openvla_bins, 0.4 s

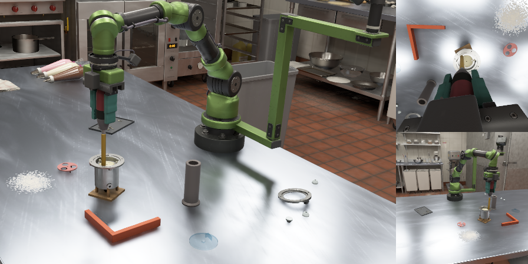R -232 -40 1256, -7 93 36, -78 -27 56, 35. Camera 657, 6 -93 -36

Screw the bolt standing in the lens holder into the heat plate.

128 127 129 128 128 128 69
